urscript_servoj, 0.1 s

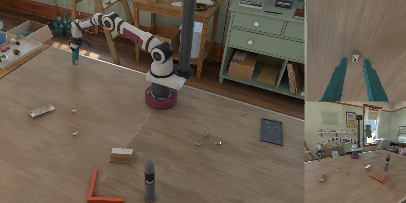R joints 97 70 47 -9 58 -38, -60 -615 795, 5 -26 -96, 98 20 -1, 29. Camera 989 457 1718, -66 -34 -67, -45 89 -1
servoj([1.6979, 1.2161, 0.8117, -0.1640, 1.0093, -0.6579])
rq_move(162)

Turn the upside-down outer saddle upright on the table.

servoj([1.6964, 1.2478, 0.7926, -0.1582, 0.9935, -0.6532])
